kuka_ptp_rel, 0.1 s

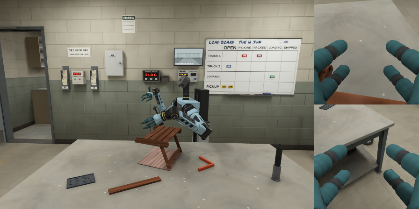R joints 26 43 29 127 92 -91 81, 442 -270 321, 66 67 -34, 71 -70 0, 45, tips 18 -31 131, 19 31 131, -19 31 131, -19 -31 131. L joints -26 67 61 100 107 -68 60, 475 502 261, 83 -36 -42, -38 -92 2, 45, tips 19 31 131, 19 -31 131, -19 -31 131, -19 31 131. Torso joints 549. Base. Camera 546 1752 625, -12 -98 -18, -99 12 0

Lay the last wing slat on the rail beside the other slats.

R: GRIP(45.6)
L: PTP_REL {A1 0.50, A2 0.61, A3 0.53, A4 -3.28, A5 -0.67, A6 -0.88, A7 -1.03}
L: GRIP(45.8)
